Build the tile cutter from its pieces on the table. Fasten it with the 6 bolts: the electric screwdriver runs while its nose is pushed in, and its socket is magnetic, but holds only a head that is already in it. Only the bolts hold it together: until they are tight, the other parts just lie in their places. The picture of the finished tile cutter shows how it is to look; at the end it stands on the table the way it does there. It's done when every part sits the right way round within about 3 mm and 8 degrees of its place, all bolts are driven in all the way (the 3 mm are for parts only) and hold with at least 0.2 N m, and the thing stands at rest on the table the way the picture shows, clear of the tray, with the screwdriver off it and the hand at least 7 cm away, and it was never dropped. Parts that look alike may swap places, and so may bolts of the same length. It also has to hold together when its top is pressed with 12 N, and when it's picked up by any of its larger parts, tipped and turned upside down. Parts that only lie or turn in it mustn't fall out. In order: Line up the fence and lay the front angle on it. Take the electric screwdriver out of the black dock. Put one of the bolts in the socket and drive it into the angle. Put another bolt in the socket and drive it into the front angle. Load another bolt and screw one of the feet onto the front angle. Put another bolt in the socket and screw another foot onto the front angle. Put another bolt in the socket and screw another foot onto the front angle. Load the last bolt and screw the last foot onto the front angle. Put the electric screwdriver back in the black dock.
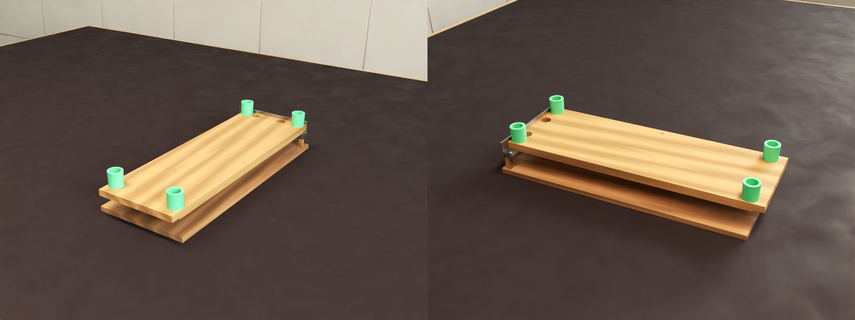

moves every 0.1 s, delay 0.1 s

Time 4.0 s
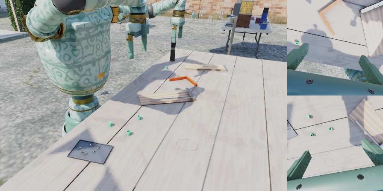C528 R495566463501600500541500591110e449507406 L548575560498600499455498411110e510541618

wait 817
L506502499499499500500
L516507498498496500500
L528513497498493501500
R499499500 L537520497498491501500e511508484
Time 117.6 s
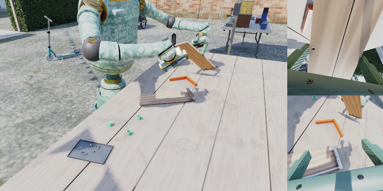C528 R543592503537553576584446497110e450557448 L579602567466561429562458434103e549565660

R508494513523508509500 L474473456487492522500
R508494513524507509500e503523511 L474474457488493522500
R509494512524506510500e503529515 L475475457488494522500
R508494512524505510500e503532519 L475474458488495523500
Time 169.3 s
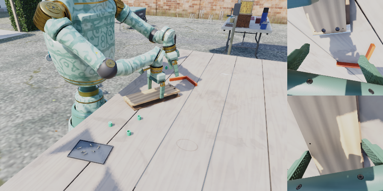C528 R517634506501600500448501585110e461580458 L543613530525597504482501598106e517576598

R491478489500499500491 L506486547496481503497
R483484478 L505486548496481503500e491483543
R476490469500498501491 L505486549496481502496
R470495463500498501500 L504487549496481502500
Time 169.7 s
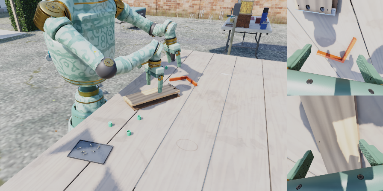C528 R513625501501600500447501585099e460577451 L546608550521598504457506590099e515569616

R468498460500498501492 L505486548496481502496
R468498459500497501500e469501461 L506486548497481503500
R468497458499497501491 L506486549497481503497
R468497459499498501500 L505486549497481503500
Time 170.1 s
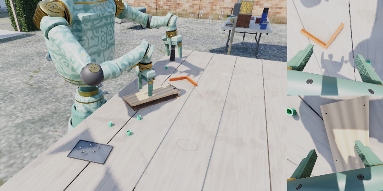C528 R501624485501600500444501583082e448577433 L548602570517599503434509574091e508558634

R469497459500498501492e463496468 L505485549497481502496
R468498459500497501500 L505485549497481502500
R467498459500497501491 L505486549498481502496
R468498459500498501500 L505486548498481503500
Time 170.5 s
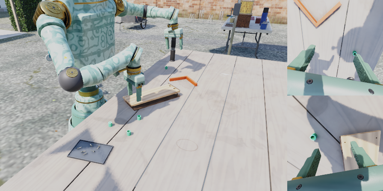C528 R489622470501600500441501581065e432576419 L550597588513599502417510555084e499542648

R468498459500498501491 L505486549498481503497
R468498459500498501500e454487480 L505486549498481502500
R468498459499498501492 L505485549498481502496
R469497460499498500500 L505486547498481503500
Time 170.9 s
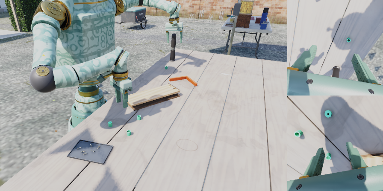C528 R474621450501600500438500579047e413570409 L552591612509600502404508526077e490522653

R469496459500497500491 L506486549498480503497
R469497460500497501500 L506486548499481502500
R468497461500498501492 L506486548499481502496
R469497461500498500500 L505487547499481503500
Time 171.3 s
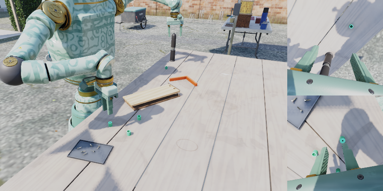C528 R461620433500600500435501576030e394560403 L555585632505600501400505497070e485512654

R469496460500498500491 L506487548500481503496
R470497460500498500500 L506488547500481502500
R470498461500498500496 L506489546500482502500
R475503468499498500500 L504495538500485502500
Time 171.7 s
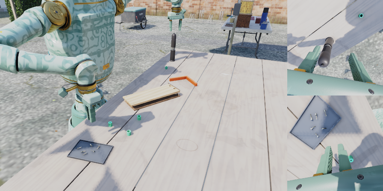C528 R448619416501600500433500574013e379543401 L557579652501600500405500469062e485511654

R481508476499498500500 L503502529501488502500
R489510486 L502508517501493501500
R495509494 L501509507501498500503
R498506499 L500506502
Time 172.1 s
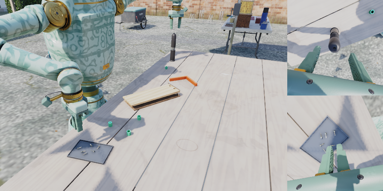C528 R440621405501600499431501572009e374534402 L558579665498600499412498453062e488515653

L499502500500500500497
hold
R500500500 L500499500
hold
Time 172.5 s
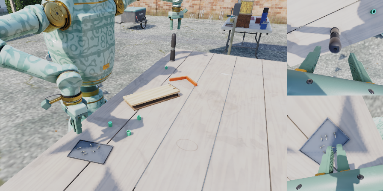C528 R439623405501600499431501572009e374535402 L558581665498600499412498453060e488515653

hold
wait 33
L500502500
L499504501
L498508501
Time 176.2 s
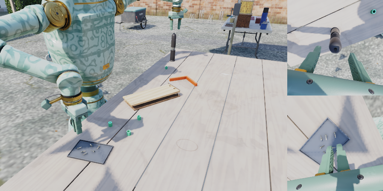C528 R439623405501600499431501572009e374535402 L559581665498600499412498453060e488516653

L498512502
L498516502
L498519502
L498522501501500500500
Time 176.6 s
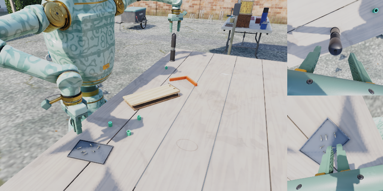C528 R439623405501600499431501572009e374535402 L558586666498600499412498453060e488517654

L499525500
L499527500
L499529500
L499526500
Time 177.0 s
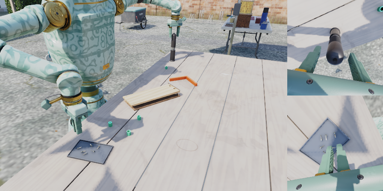C528 R439623405501600499431501572009e374535402 L557596666498600500412498453060e489521654

L500521500
L500514500
L500508500
hold
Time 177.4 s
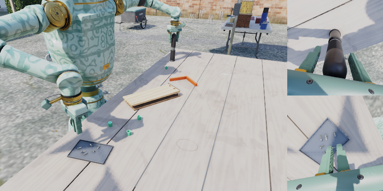C528 R439623405501600499431501572009e374535402 L557606666498600500412498453060e491525653

L500501500
hold
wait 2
L500499500500500500460
L500499500500500500460
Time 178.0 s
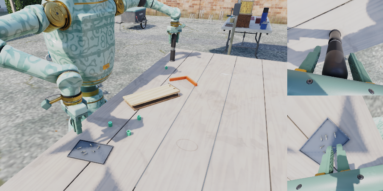C528 R439623405500600499431501572009e374535402 L557607666498600500412499453060e491526653

L500499500500500500460
L499500500500500500490
L499500500500500500490
L499500500500500500490
hold
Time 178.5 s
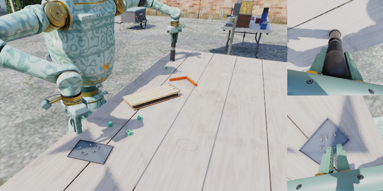C528 R439623405501600499431501572009e374535402 L557607666498600500412499453036e491526653

hold
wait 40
Le499505501
hold
Le498507501
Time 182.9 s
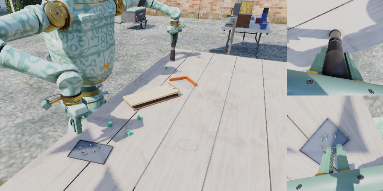C528 R439623405500600499431501572009e374535402 L557607666499600500412499453036e490526653

hold
hold
Le499505502
hold
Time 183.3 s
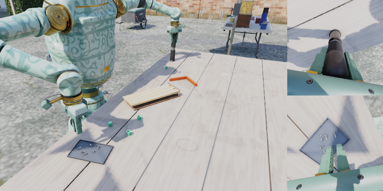C528 R439623405501600499431501572009e374535402 L557607666498600501412499453036e490528654

L500500500
Le499505501
hold
L500499500
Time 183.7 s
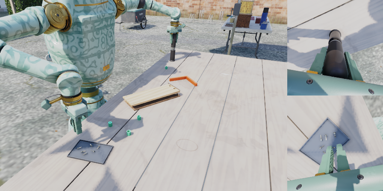C528 R439623405500600499431501572009e374535402 L557607666498600500412499453036e489530654

L499496500
R500501500 L500492500
R500502499 L500484500
R499503499 L500475500e495499503
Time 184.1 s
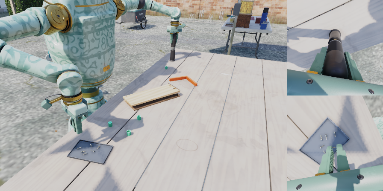C528 R439623405501600499431501572009e374535402 L557606666498600500412498453036e489530654

R499503500 L499467501
L499463500
R500502500 L500459500
R500503500 L500458498
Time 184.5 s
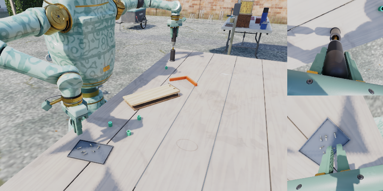C528 R439624405500600499431501572009e374536402 L557593666498600501412499453036e486528655

R499503500 L499461494
R499502500 L497467486e497499502
R500502499 L495474474
R500503500 L494481462
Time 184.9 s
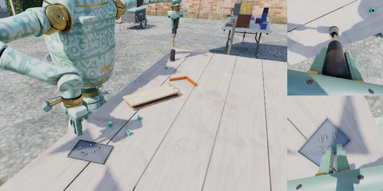C528 R439625405500600499431501572009e374537402 L557578664498600501412499453036e485527656

R499504500 L491487455
R499503500 L490489451
R499502500 L489490451
R499502500 L490491451e504503499
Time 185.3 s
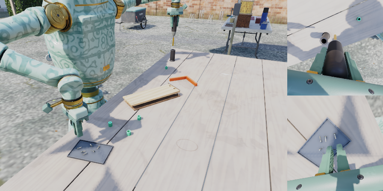C528 R439626405500600499431501572009e375537402 L554572649498600501412499453036e483525657

R500503499 L490491451
R500503500 L490490451
R499503500 L489491450
R499502500 L490491451
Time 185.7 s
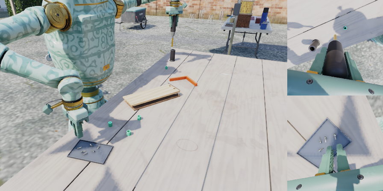C528 R439628405500600499431501572009e375538402 L549568626498600501412499453036e485526656

R500502500 L491491451
R500502500 L491491451e524507487
R500502500 L490491450
R499502500500500500500 L489490450e528506481
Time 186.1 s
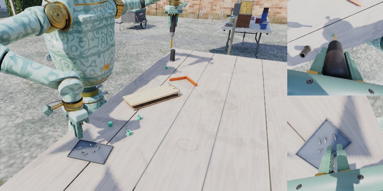C528 R439629405500600499431501572009e375539402 L546564606498600501412499453036e494529651

R499504501 L490491451
R500503499 L491489452e529500476
R500503500 L490490452e528494475
R500501500 L490489452499500500500e526487474
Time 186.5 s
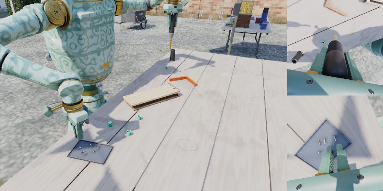C528 R439630405500600499431501572009e375540402 L542561585498600501412498453036e507531642

R499501500 L490489452
R500502500 L490490452e523483468
R500503500 L490491452
R499503500 L490491451
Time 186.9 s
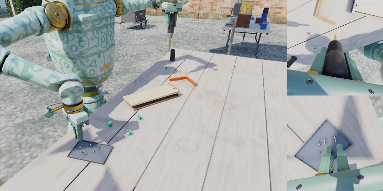C528 R439631405500600499431501572009e376540402 L538557564498600501412498453036e518525629

R499504501 L490492452
R500502500 L491490452
R499502500 L490490451
R499502500 L490490451
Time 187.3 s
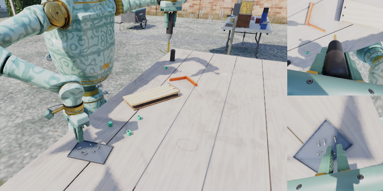C528 R439633405500600499431501572009e376541402 L534554544498600501412498453036e526519612

R499503500 L490490451
R500503500 L491490451
R500502500 L491491452
R499502500 L490491452
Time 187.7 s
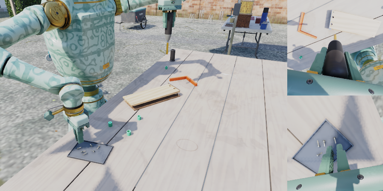C528 R439634404500600499431501572009e376542402 L530550523498600501412499453036e530514592

R499502500 L490491454
R499502501 L490493456
R500502501 L492500464
R500502501 L495508474e498510474
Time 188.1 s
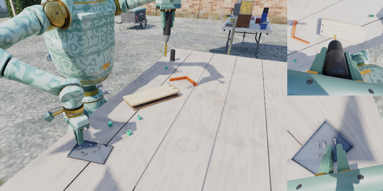C528 R439635404500600499431501572009e376543402 L526547503498600501412499453036e528509573

R500502500 L498517486
R501501500 L500521494
R501500500 L500515499
L498511501
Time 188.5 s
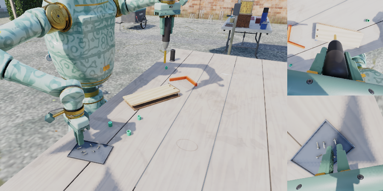C528 R439636404500600499431501572009e376544402 L525553496498600501412498453036e528514566

hold
hold
hold
hold
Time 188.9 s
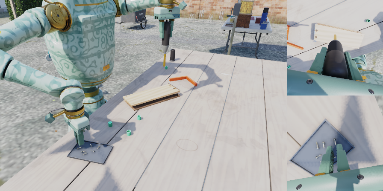C528 R439636404500600499431501572009e376544402 L525557496498600500412498453036e529517566

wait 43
R499501500
R499503501
R500506501501501500500
R500510501
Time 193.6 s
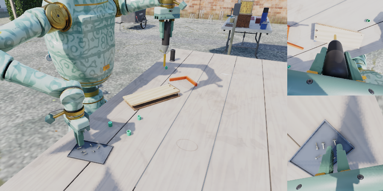C528 R439637405500600499431501572009e377545402 L525556496498600500412498453036e529517566

R499511501500501500500
R499509501500501500500
R499506500
R500504500
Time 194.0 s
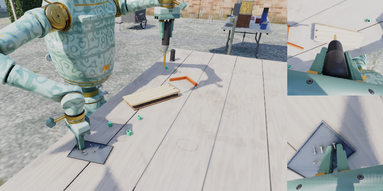C528 R439642405500600500432500574009e377548402 L525556496498600500412498453036e529517566

R500502500
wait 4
R500501501500500500497
hold
hold
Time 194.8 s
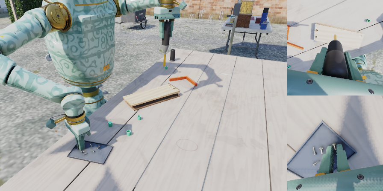C528 R439642405500600500432500573009e378548403 L525556496498600500412498453036e529517566

R499501500500500500497
hold
hold
R499501500500500500507
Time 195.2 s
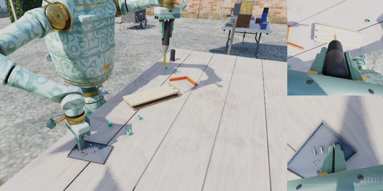C528 R439642405500600500432500573001e378548403 L525557496498600500412498453036e529517566

hold
hold
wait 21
R499497500
R499492500
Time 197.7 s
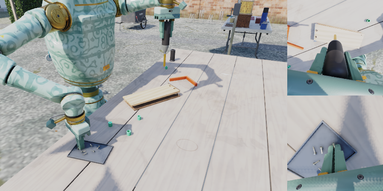C528 R439642405501600500432500573002e378548403 L525556496498600500412498453036e529517566

R500482501
R500474502500501500500
R505472506503506498500
R512474511506513497500
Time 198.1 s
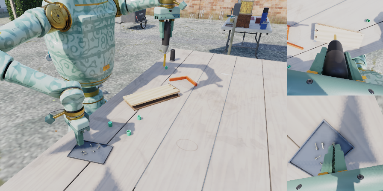C528 R439636405500600500433500574002e376544402 L525556496498600500412498453036e529517566

R522481520511523496500
R531486529516532494500
R536489535519537495500
R538489536521538497500
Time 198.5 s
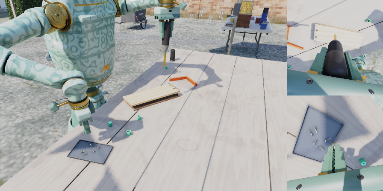C528 R448627413509599513459492591002e377543402 L525557496498600500412498453036e529517566

R538489536524538499500
R538489536525537501500
R538489536526536504500
R539489536528535506500
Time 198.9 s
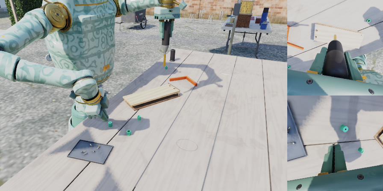C528 R464623427524590536511461591002e382551402 L525556496498600500412498453036e529517566

R538489535529533507500
R538488535530532509500
R537487535531530512500 L498499498
R537487534533528513500 L496501494
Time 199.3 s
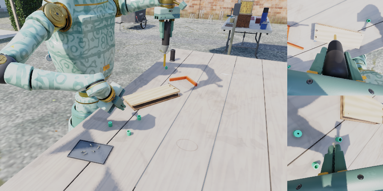C528 R481618442537574556555434551002e389561403 L525556496498600500412498453036e529517566

R536488534534525515500 L493503487
R536488533534523516500 L490504480
R538487534535521518500 L488504475
R537488534536518519500 L487505474
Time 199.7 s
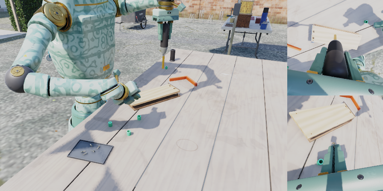C528 R496613456547552571579439492002e399571407 L522558490498600501412498453036e527517561

R536487533536515519500 L487505474
R534488531534512519500 L488505475
R526490524528508515500 L490504480
R518493517520505511500 L493502486
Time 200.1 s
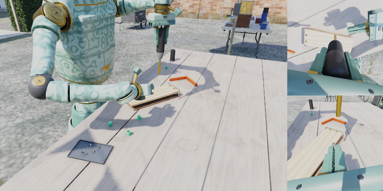C528 R511608471553526581585479451002e412581415 L517561479498600501412498453036e523518550

R510496510511503506500 L496500493
Le499504497
hold
R499500500 L499498500
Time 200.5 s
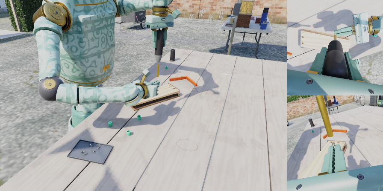C528 R516606476555516582583498445002e416584418 L515562475498600500412498453036e521519546

hold
hold
hold
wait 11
R500499500500500500490 L499499501
